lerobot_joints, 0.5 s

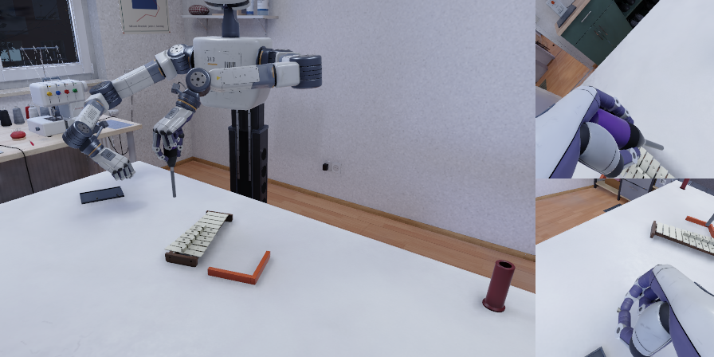R joints 57 45 -72 74 113 -80 -63, 485 -222 84, -38 0 -93, 1 100 0, 0, tips 18 40 106, 19 52 108, 7 45 63, -10 43 56, -22 42 51. L joints 93 34 -96 94 69 -56 40, 628 78 259, -1 1 -100, -89 45 1, 27, tips 14 -23 124, 23 -65 125, 6 -65 125, -10 -44 56, -22 -42 51. Torso joints 728. Base. Camera 1510 714 617, -87 -33 -38, -36 93 1
{"right_j1.pos": 56.7, "right_j2.pos": 44.9, "right_j3.pos": -71.7, "right_j4.pos": 73.5, "right_j5.pos": 112.5, "right_j6.pos": -80.4, "right_j7.pos": -63.5, "right_grip.pos": 0, "right_thumb_x.pos": 17.5, "right_thumb_y.pos": 39.6, "right_thumb_z.pos": 106.2, "right_index_x.pos": 19.2, "right_index_y.pos": 51.8, "right_index_z.pos": 108.0, "right_middle_x.pos": 6.9, "right_middle_y.pos": 45.2, "right_middle_z.pos": 62.8, "right_ring_x.pos": -9.9, "right_ring_y.pos": 43.3, "right_ring_z.pos": 56.0, "right_little_x.pos": -21.7, "right_little_y.pos": 42.1, "right_little_z.pos": 50.9, "left_j1.pos": 92.8, "left_j2.pos": 34.2, "left_j3.pos": -95.9, "left_j4.pos": 93.5, "left_j5.pos": 69.2, "left_j6.pos": -56.1, "left_j7.pos": 40.1, "left_grip.pos": 28, "left_thumb_x.pos": 14.5, "left_thumb_y.pos": -22.8, "left_thumb_z.pos": 123.7, "left_index_x.pos": 22.8, "left_index_y.pos": -64.9, "left_index_z.pos": 125.1, "left_middle_x.pos": 6.3, "left_middle_y.pos": -64.8, "left_middle_z.pos": 125.3, "left_ring_x.pos": -10.2, "left_ring_y.pos": -43.6, "left_ring_z.pos": 56.1, "left_little_x.pos": -21.6, "left_little_y.pos": -41.8, "left_little_z.pos": 50.5, "t1.pos": 728.1, "forward.pos": 0.0, "left.pos": 0.0, "turn_left.pos": 0.0}

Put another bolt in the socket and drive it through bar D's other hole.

{"right_j1.pos": 53.8, "right_j2.pos": 47.3, "right_j3.pos": -69.2, "right_j4.pos": 77.4, "right_j5.pos": 115.2, "right_j6.pos": -71.1, "right_j7.pos": -45.0, "right_grip.pos": 0, "right_thumb_x.pos": 20.4, "right_thumb_y.pos": 58.3, "right_thumb_z.pos": 93.2, "right_index_x.pos": 23.0, "right_index_y.pos": 34.7, "right_index_z.pos": 94.1, "right_middle_x.pos": 6.9, "right_middle_y.pos": 45.4, "right_middle_z.pos": 63.5, "right_ring_x.pos": -10.0, "right_ring_y.pos": 43.6, "right_ring_z.pos": 56.4, "right_little_x.pos": -21.3, "right_little_y.pos": 42.2, "right_little_z.pos": 51.1, "left_j1.pos": 93.9, "left_j2.pos": 34.5, "left_j3.pos": -94.6, "left_j4.pos": 97.9, "left_j5.pos": 71.2, "left_j6.pos": -56.9, "left_j7.pos": 37.6, "left_grip.pos": 13, "left_thumb_x.pos": 17.0, "left_thumb_y.pos": -57.8, "left_thumb_z.pos": 110.8, "left_index_x.pos": 20.7, "left_index_y.pos": -48.7, "left_index_z.pos": 119.1, "left_middle_x.pos": 5.8, "left_middle_y.pos": -51.2, "left_middle_z.pos": 119.9, "left_ring_x.pos": -10.1, "left_ring_y.pos": -43.5, "left_ring_z.pos": 55.9, "left_little_x.pos": -21.2, "left_little_y.pos": -41.6, "left_little_z.pos": 51.2, "t1.pos": 728.2, "forward.pos": 0.0, "left.pos": 0.2, "turn_left.pos": 0.0}
